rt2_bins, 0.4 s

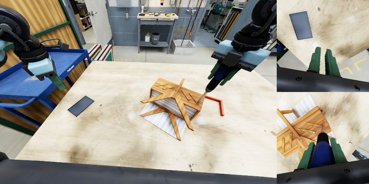R 484 -283 318, 0 -1 -100, -77 -64 0, 34. L 451 337 283, 0 0 -100, -77 -64 0, 12. Base. Head 3 48. Camera 193 5 547, 67 4 -74, 5 -100 0

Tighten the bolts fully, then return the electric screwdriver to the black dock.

0 128 128 128 128 128 128 199 128 128 128 128 128 128 228 128 128 128 128 128
